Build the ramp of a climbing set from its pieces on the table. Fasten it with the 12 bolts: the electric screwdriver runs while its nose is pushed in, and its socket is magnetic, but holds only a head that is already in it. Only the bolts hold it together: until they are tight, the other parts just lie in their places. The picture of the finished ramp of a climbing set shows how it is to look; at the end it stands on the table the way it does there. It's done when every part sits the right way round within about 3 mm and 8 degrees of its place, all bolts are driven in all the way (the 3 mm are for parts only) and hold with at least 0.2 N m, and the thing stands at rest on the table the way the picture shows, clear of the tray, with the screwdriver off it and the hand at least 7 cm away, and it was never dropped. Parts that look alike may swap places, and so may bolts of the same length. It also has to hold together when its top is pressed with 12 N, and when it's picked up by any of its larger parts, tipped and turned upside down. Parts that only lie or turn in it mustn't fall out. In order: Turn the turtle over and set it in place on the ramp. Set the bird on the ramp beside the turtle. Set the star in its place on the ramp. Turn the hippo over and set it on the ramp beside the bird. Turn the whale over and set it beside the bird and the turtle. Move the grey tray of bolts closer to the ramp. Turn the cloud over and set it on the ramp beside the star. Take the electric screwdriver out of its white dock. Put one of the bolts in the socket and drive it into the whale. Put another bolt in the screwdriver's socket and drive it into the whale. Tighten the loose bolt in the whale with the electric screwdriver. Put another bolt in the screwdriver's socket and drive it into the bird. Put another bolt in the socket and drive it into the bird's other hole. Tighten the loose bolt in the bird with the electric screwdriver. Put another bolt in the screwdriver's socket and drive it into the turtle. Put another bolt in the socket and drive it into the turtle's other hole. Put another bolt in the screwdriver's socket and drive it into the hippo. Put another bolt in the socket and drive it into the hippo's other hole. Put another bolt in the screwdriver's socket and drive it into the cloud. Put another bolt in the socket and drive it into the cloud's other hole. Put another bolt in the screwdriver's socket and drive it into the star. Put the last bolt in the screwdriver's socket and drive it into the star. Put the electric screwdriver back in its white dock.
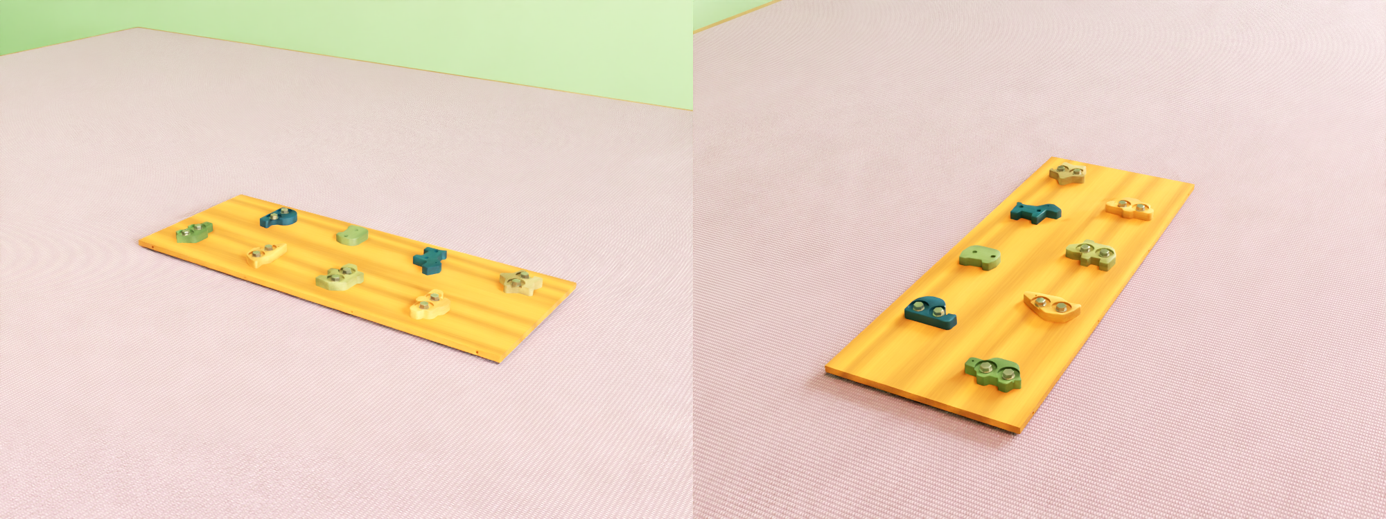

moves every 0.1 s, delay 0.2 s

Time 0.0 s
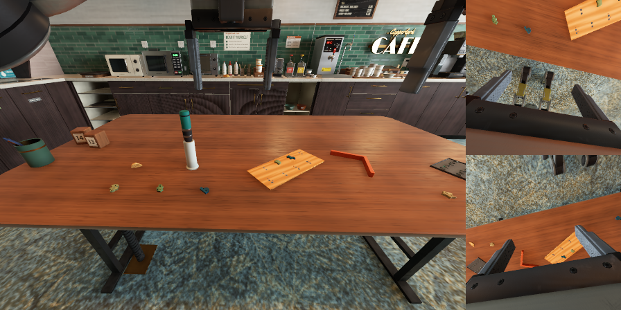C531 R574509308500600500400500503110e602480246 L500511328500600500600500497110e448489290 E501530

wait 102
R500497500 L500497500
R500490500e500490500 L500490500e500490500
R500483500e501482500 L500483500e499482501
R500478500e501476500 L500477500e498476501
R500474500e501473500 L500474500e499473500
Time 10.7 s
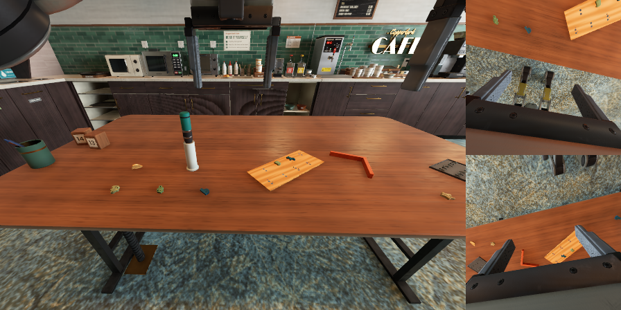C531 R574509308500600500400500503110e602481246 L500511328500600500600500497110e448491290 E501531

R500470500e501469500 L500470500e499469501
R500469500e502466500 L500469500e498467502
R500471500e504466500 L501471500e496467504
R500475500e507468501 L501475501e495469506
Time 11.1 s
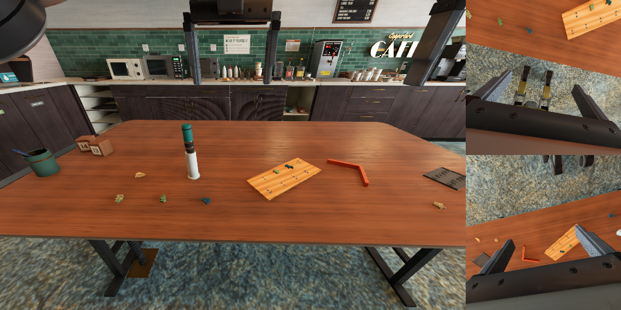C531 R574507308500600500400500503110e601481246 L500509328501600501600499497110e449489289 E501530

R500480500e508471501 L501479501e493473508
R500487500e509478501 L501486501e493480508
R500495501e508486501 L500494501e493488507
R500499501
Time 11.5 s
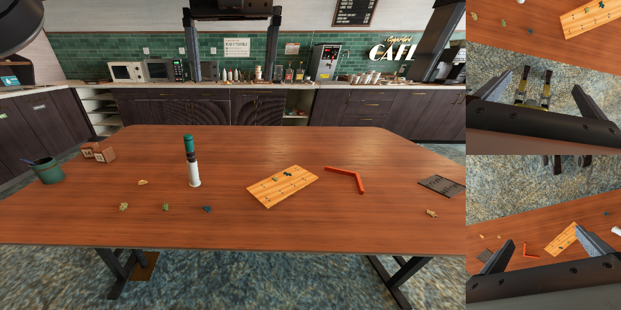C531 R574506308500600500400500503110e600480246 L500508328501600501600499497110e450489288 E501530

hold
hold
hold
hold
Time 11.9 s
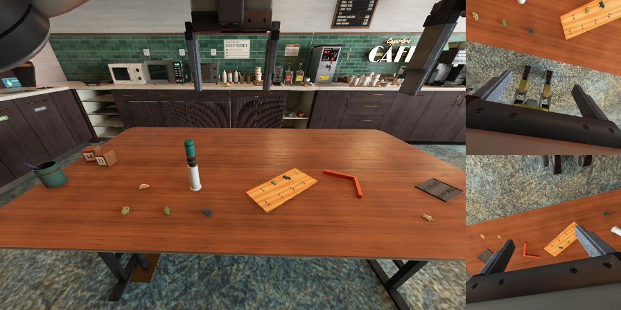C531 R574510308500600500400500503110e602480246 L500512328500600500600500497110e448489290 E501530

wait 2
R501500499500501500500
R503499498500502500500
R506499497501504500500
R508498496501506501500
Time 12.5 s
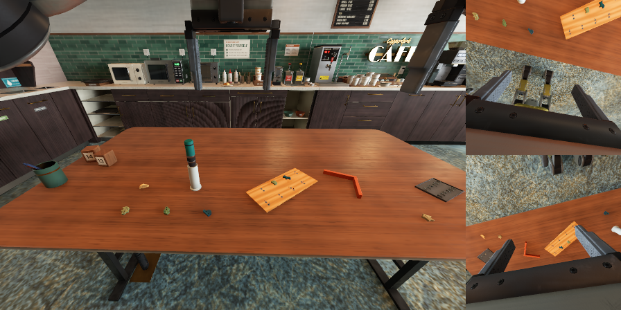C531 R574509307500600500400500504110e602480246 L500511328500600500600500497110e448489290 E501530

R511498494501507501500e504501489
R513497492502509501500
R514498491502511501500e506502484
R516498490502512502500
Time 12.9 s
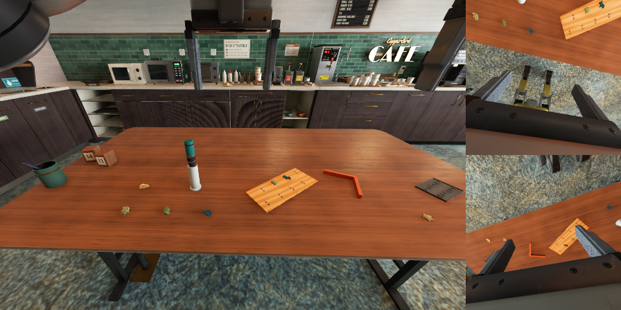C531 R578509305499600502401499514110e604481243 L500511328500600500600500497110e448489290 E501530

R517499488502513502500e507504482
R519500487502514503500
R519500486502515504500e509507479
R520502485502516504500
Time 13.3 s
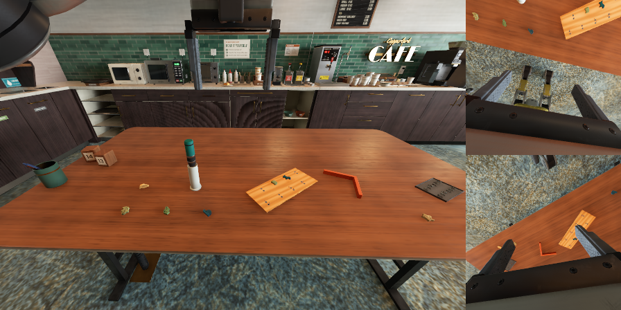C531 R586508300497600506406495532110e607482235 L500511328500600500600500497110e448489290 E501530

R520504484502517505500e509510477
R519506483501517506500
R518507483501517507500e510515478
R517510484501517508500
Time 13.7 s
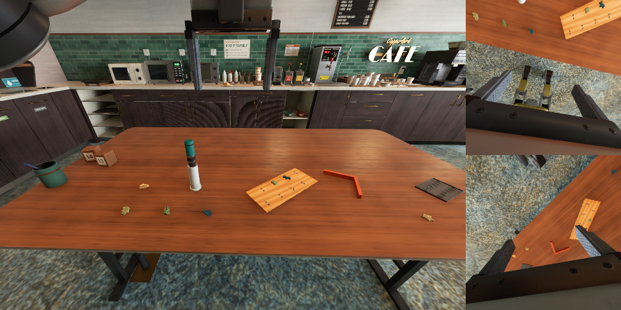C531 R593509294492599510415488552110e611487226 L500511328500600500600500497110e448489290 E501530

R515512485500517510500e511520480
R512515486499517510500
R509516487499516510500
R506518489498515511500
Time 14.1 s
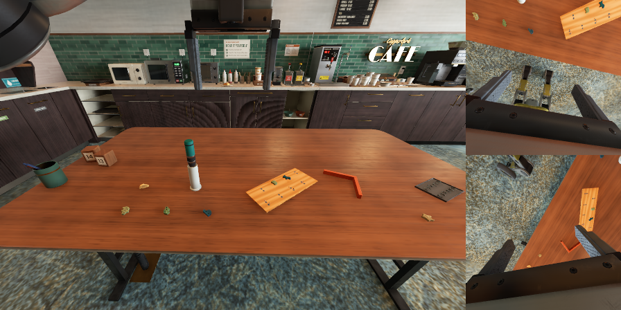C531 R602514286480597516437475574110e616495216 L500511328500600500600500497110e448489290 E501530

R503519491497514512500
R499519494497512512500e509526493
R496519496496511512500e510528497
R493519499495510512500e510528501
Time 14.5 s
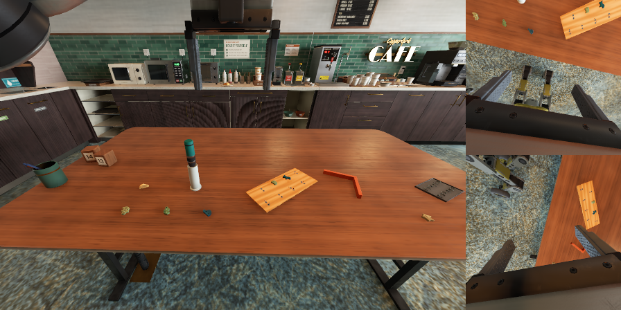C531 R604521282469593518458469585110e621507210 L500511328500600500600500497110e448489290 E501530

R490519502494509511500e509527505
R488519504494508510500e508527509
R487518507494506508500e508526513 L500500500
R486518510493505507500e507523517
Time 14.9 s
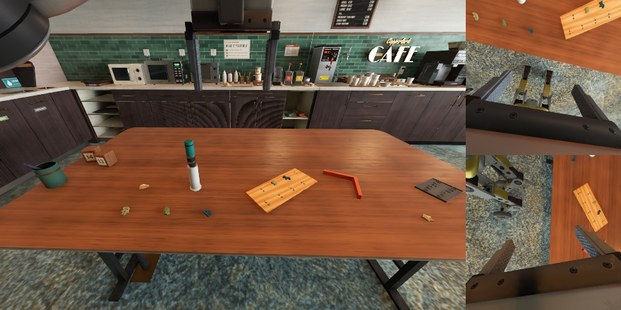C531 R601530282455588518478470593110e626520210 L500512328500600500600500497110e448489290 E501530

R486518513493504506500e506519520
R486518515493503504500e505517523
R485517516493502502500
R485517517493502499500
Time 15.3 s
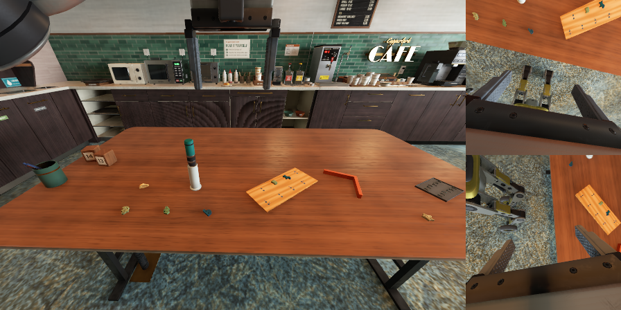C531 R594539287446583513490479597110e629529217 L500511328500600500600500497110e448489290 E501530

R485515517493502498500
R485513516494502496500e500503526
R486512515494502495500e499498524
R487510514495503493500e498494522 Le499500501
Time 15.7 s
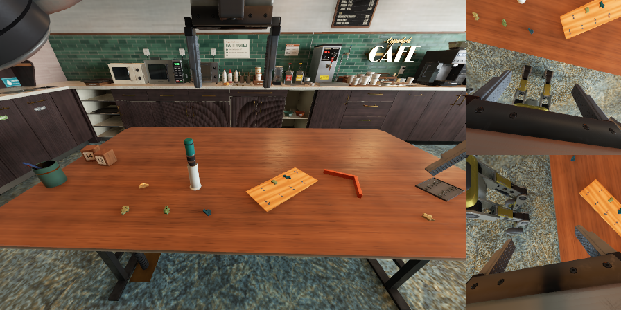C531 R588545293447585506492488599110e630533228 L500511328500600500600500497110e448489290 E501530

R489509513496503492500
R489505514495504489500e496485523
R490505514495504488500e495479522 Le500499499
R493505511497504489500
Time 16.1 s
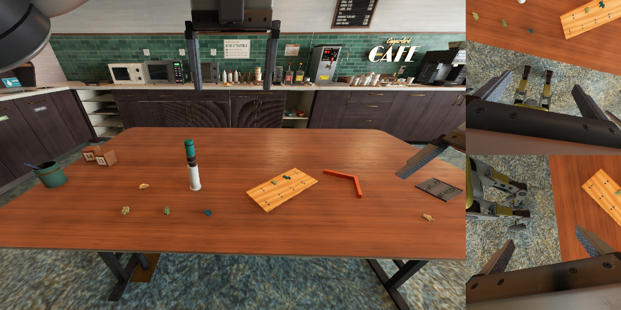C531 R582551300455589500496497600110e629534237 L500511328500600500600500497110e448490290 E501531

R498504508498505490500e495485512
R500503507498505490500
R501502506499505490500e495483507
R502502506499505490500
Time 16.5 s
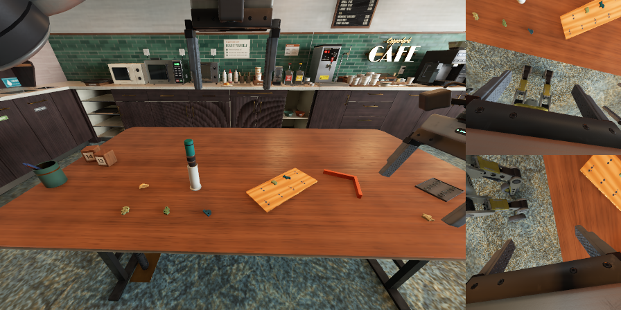C531 R580552304471596498503503600110e627525245 L500511328500600500600500497110e448489290 E501530

R504500505500504491500e496485504
R505500504500504492500e496485502
R505499503500505492500
R505499503501505493500e496489501
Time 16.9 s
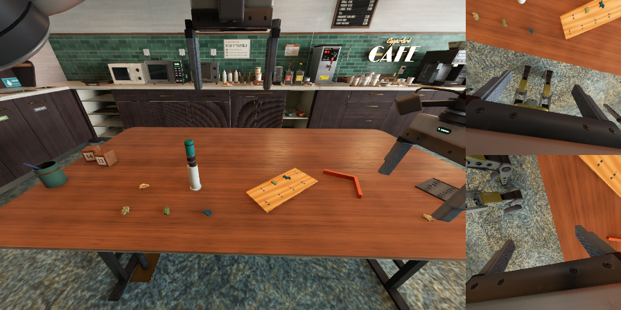C531 R581553307486599498510503599110e625519248 L500511328500600500600500497110e448489290 E501530

R505499502501504494500
R505498501501503495500e497490499
R504499501500503496500
R503499501500502497500
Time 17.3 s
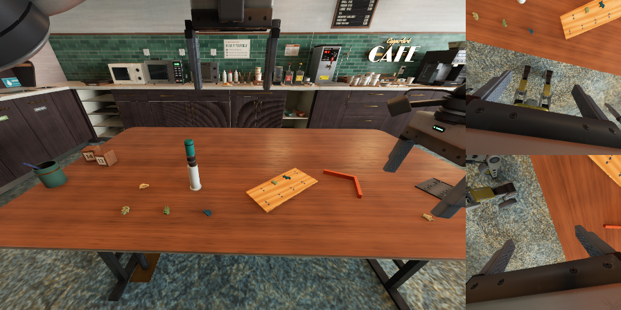C531 R583552308496600500517501598110e624513249 L500511328500600500600500497110e448489290 E501530

R503500501500501498500
hold
hold
hold
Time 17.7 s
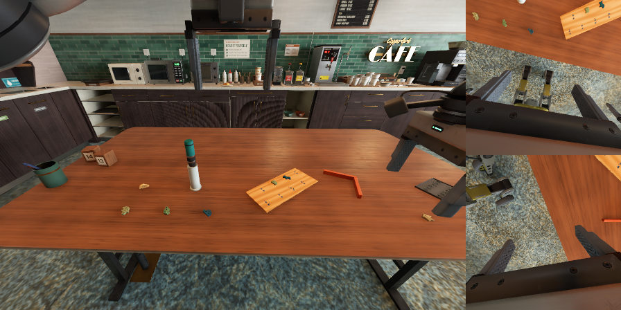C531 R585552308500600500520500598110e623511249 L500511328500600500600500497110e448489290 E501530

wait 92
E491500
E471500
E451500
E446500
E461500
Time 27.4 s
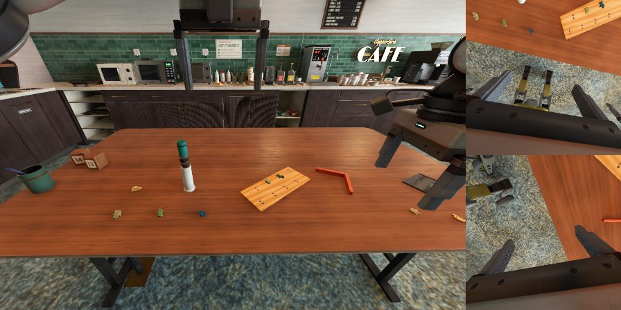C531 R579552314500600500513500599110e621511257 L493511328500600500600500504110e444489287 E498530

hold
hold
hold
hold
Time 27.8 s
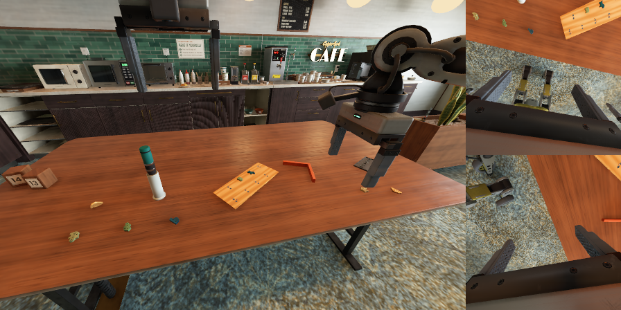C531 R564552325500600500497500600110e615511276 L477511326500600500598500520110e435489277 E488530

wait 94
L500501500500500500460
L497505500500497500460
L492512501500493500461e488501498
Re499496499 L485522503500488500500
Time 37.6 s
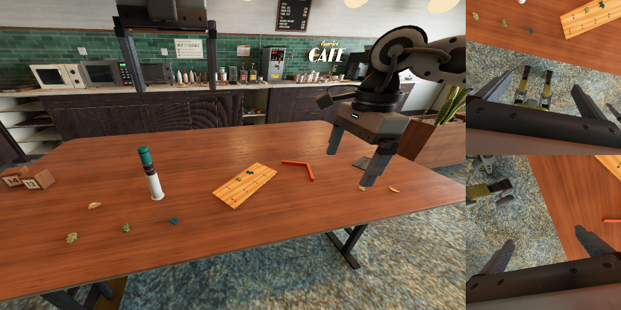C531 R564552326500600500496500600110e615511277 L477512326500600500598500521092e435489276 E488530

R500499500 L480531503500482500500
L475538503500479500500
L472541504500478500500
L471541505500477500500
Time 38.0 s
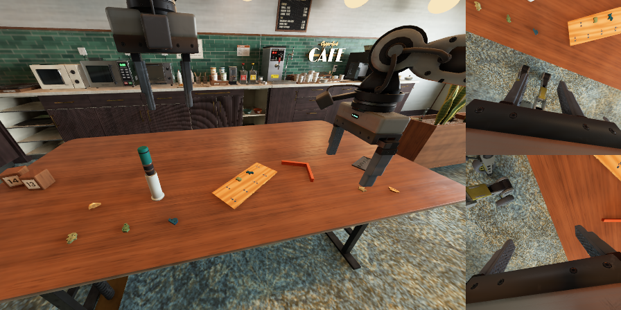C531 R563552326500600500497500600110e615511276 L471521326500600500592500538053e426492276 E488530

L472540505500477500500
L472540504500477500500
L472541504500477500500e477514493
L472541504500477499500
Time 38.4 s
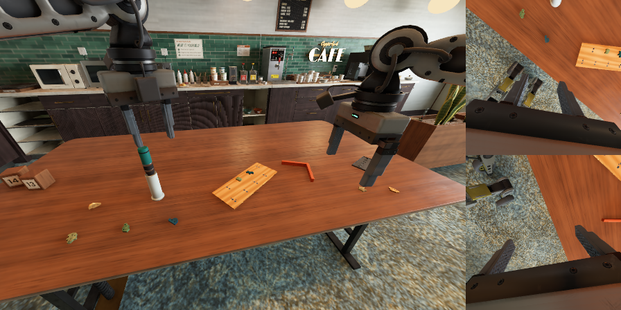C531 R564552326500600500496500600110e615511276 L458539328500600500574500568053e412499275 E488530

L472539503500477500500
L472540503500477500500
L472540504500478500500
L473541505500478500500
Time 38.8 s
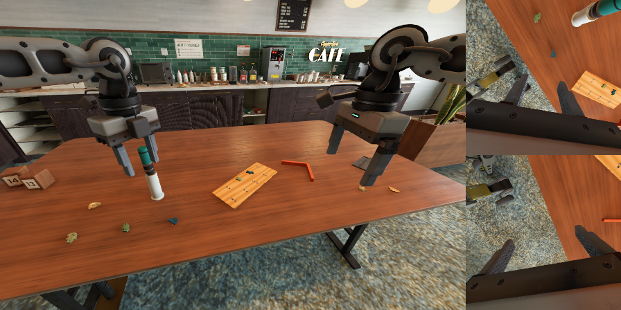C531 R564552326500600500496500600110e615510276 L447555330500600500549500587053e402505272 E488530

L473542504500477500500e489514496
L472542503500477500500
L472541503501477500500
L472541504501477500500
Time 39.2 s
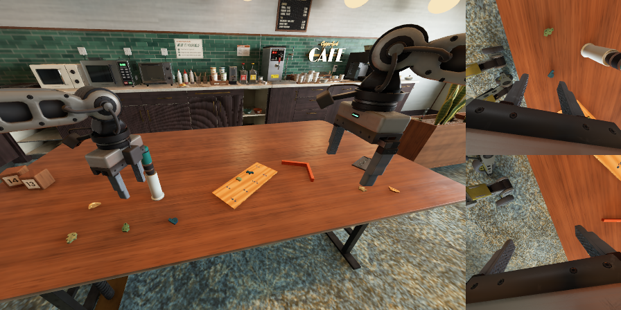C531 R564552326500600500496500600110e615510276 L433576332500600500511500599053e396513270 E488530

L472541504500477500500
L474540505500478501500
L475538505500479501500
L480533503500483500500
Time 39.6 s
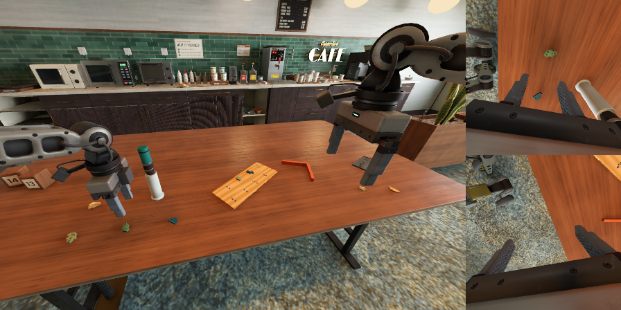C531 R564552326500600500496500600110e615510276 L421594334500600500475500597053e392521270 E488530

L486527502501488500500
L493520501501494500500
L498515500
L500509501
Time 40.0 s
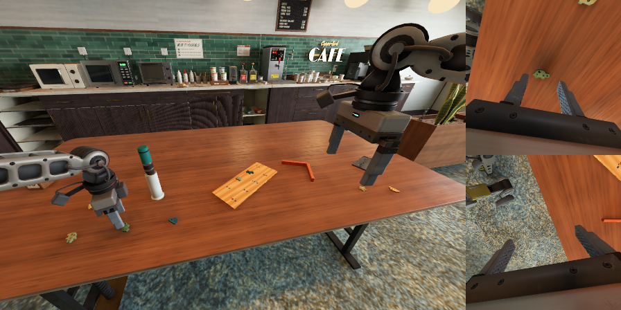C531 R564552326500600500496500600110e615510276 L412609335500600500451500587053e392529271 E488530

hold
L500500500
hold
hold
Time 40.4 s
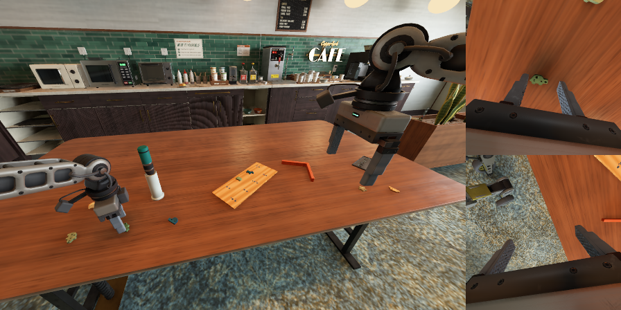C531 R564552326500600500496500600110e615510276 L411613335500600501450500587053e392531271 E488530

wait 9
L501501499500500500496
L503504498500499500500
L505507497499498500500e503499503
L506509498499498500500
L504508499
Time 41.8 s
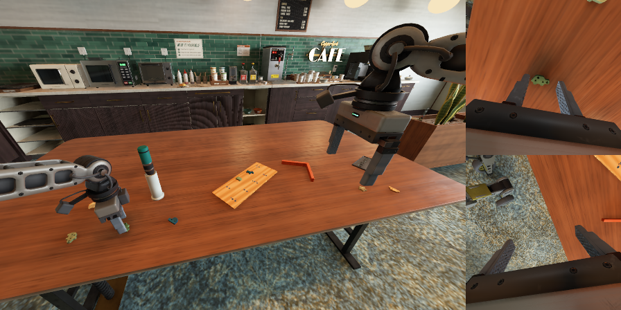C531 R564552326500600500496500600110e615510276 L412615335500600500449500586049e392531271 E488530

L502507499
L500505499
hold
hold
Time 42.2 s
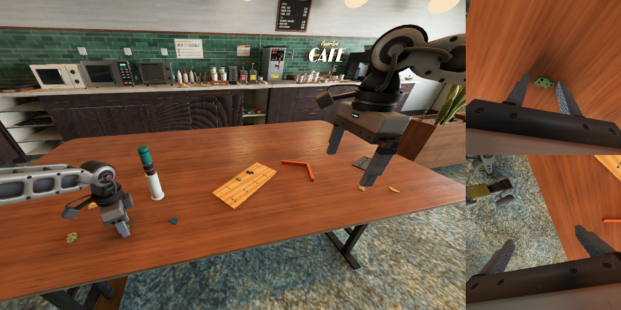C531 R564552326500600500496500600110e615511276 L414618334500600500448500585049e393532272 E488530

L500501500500500500460
L500501500500500500460
L500501499500500500465
hold
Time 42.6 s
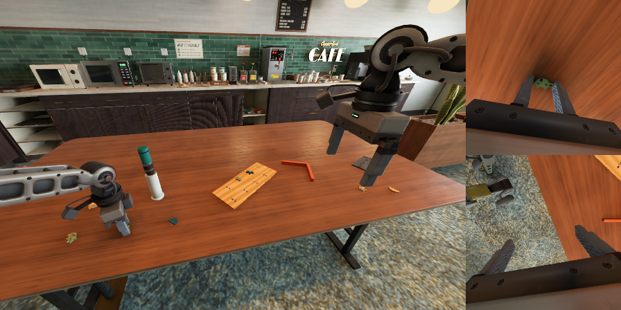C531 R564552326500600500496500600110e615511276 L413618334500600500448500585034e393532272 E488530

hold
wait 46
R498501500500501501460 L500499500
R492504499499503504460 L501493500500500499500
R482508497497507510460 L505485500501502495500
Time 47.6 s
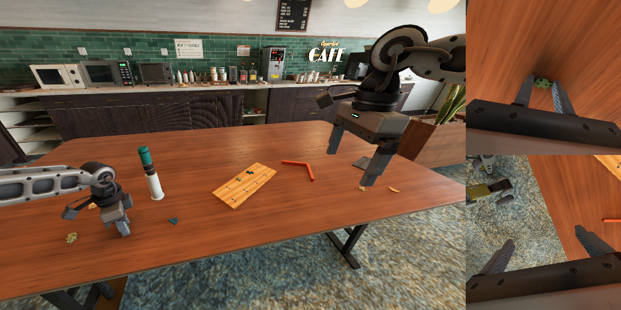C531 R564552326500600500496500600110e615510276 L413618334500600500448500585034e393532272 E488530

R468515495495512518465 L518480497504507486500
R457521494492515525500 L533479493507512477500
R451523493488517528500 L545479490510515471500
R448522494486518529500 L552479488512515469500
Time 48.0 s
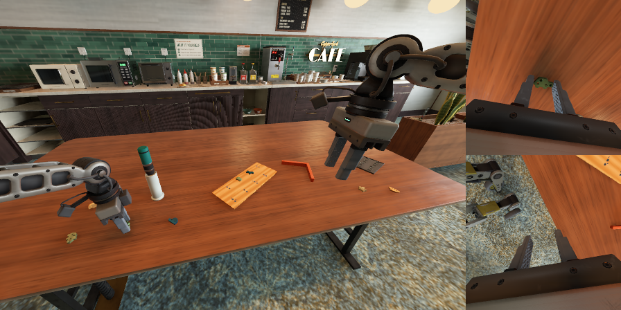C531 R555556325484599496507505600035e615513277 L417613333510599502452503588034e389531269 E488530

R448521494484517530500 L554478487514514468500
R449520494482516530500 L554476487516514468500
R450519494480514529500 L553475487518513469500
R450518495479512528500 L552474487519511470500e495526485
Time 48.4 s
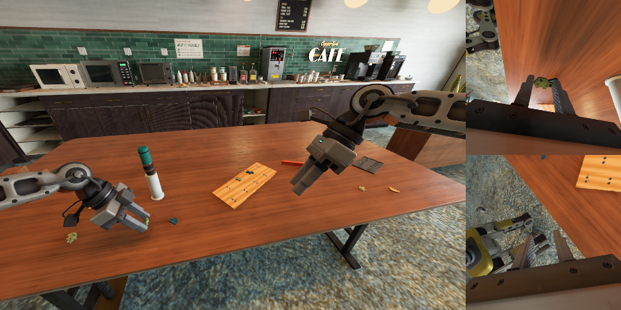C531 R533566322442581487524532591035e617521279 L439604328554584512475502597034e381538258 E488530

R451517496478511528500 L552474486520509470500
R453517496477509528500 L551474486521507470500
R456517496476507527500 L548474486521505471500
R459516496477504525500 L542476488520503474500
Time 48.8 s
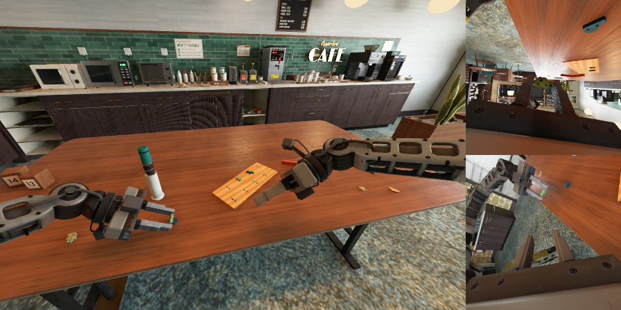C531 R511574319412544481518569570035e613530286 L462592322587546518489482598034e379549251 E488530

R466512497484502518500 L530483492515501481500
R473508497492502510500e481522512 L519489495509500488500
R479504496497501504500 L509495497504500494500
R484502496
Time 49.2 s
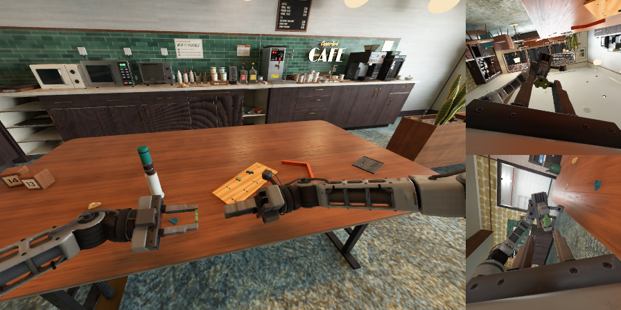C531 R493580318402504479495590544035e603548296 L480582317598506521483460590034e384567248 E488530

R491501498
hold
hold
R500500500
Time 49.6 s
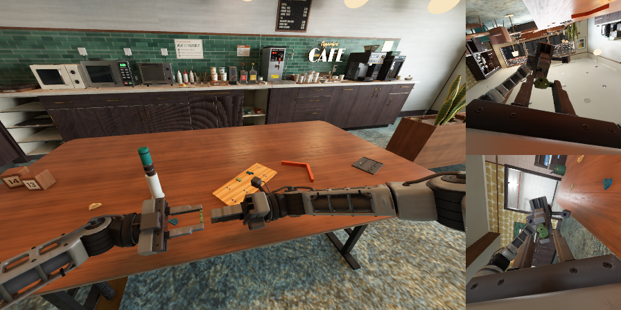C531 R486582317402500479492591541035e599552299 L482582316598500521481457588034e385571247 E488530

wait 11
R498500500
R494500499499501501500
R490500498
R489500497500501501500
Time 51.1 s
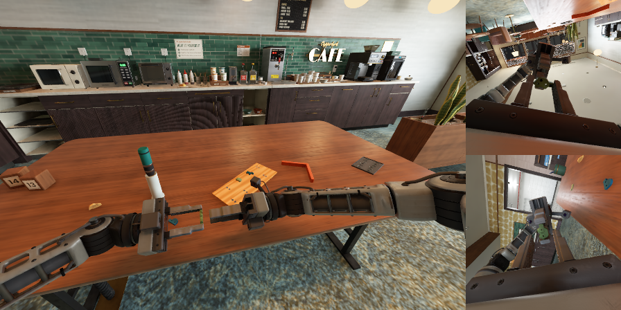C531 R486582317402500480492591541035e599552299 L482582316598501521481457588034e385571248 E488530

R490500497500501501500
R493500498
R496500499
hold
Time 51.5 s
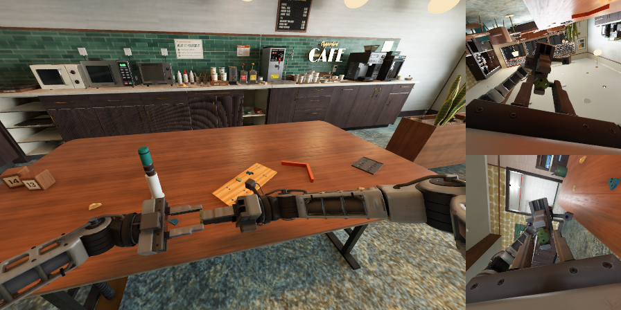C531 R481582315402499481491591541035e596554300 L482582316598501521481457588034e385571248 E488530

R500500500500500500465
hold
hold
hold
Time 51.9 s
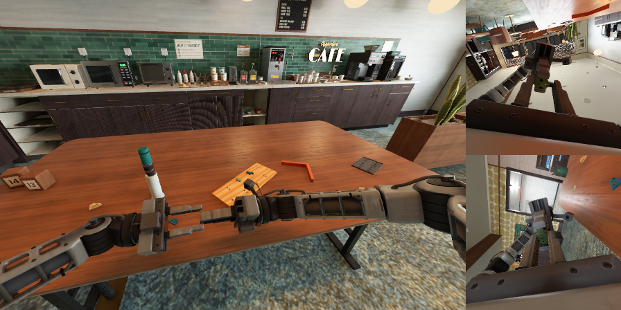C531 R480582315402498481491591541019e596555300 L482582316598501521481457588034e385571248 E488530

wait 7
Re506529486
hold
hold
hold
L500500500500500500515
